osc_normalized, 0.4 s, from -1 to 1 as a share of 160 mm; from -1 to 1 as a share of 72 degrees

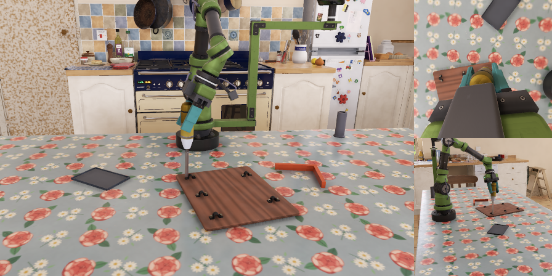R 354 -59 181, 9 -45 -89, -97 -22 2, 41. Camera 1259 -83 433, -95 9 -31, 9 100 1

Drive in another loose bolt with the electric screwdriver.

[-0.050, -0.021, 0.001, 0.017, -0.038, 0.001, 0.97]
